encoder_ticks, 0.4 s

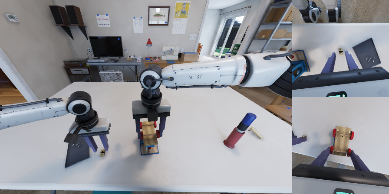R joints 111 15 -104 95 -70 80 69, 425 -18 129, -1 0 -100, 11 -99 0, 81. L joints 90 51 -94 115 89 -86 72, 410 208 49, 0 0 -100, -13 99 0, 39. Torso joints 261. Base. Camera 159 0 491, 84 0 -54, 0 -100 0
3316,2214,860,3126,1257,2960,2836,81,3076,2626,979,3355,3056,1064,2863,39,261,0,0,2048

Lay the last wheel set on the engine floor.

3306,2214,853,3133,1246,2948,2842,71,3076,2626,979,3355,3056,1064,2863,39,261,0,0,2048
